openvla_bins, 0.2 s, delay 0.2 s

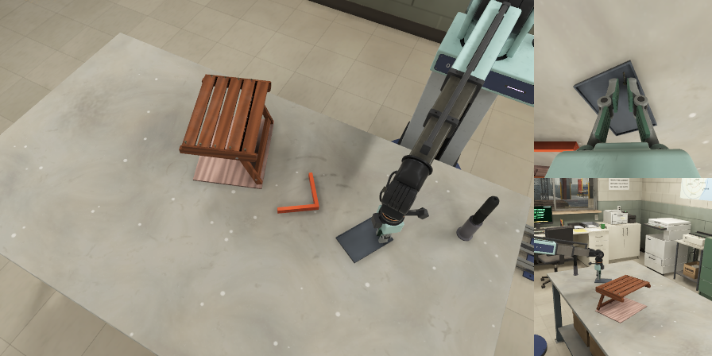R 348 174 1273, 3 55 84, 14 82 -55, 12. Base. Camera 1177, 0 -55 -83

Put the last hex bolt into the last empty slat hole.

128 129 130 128 129 130 32 128 128 128
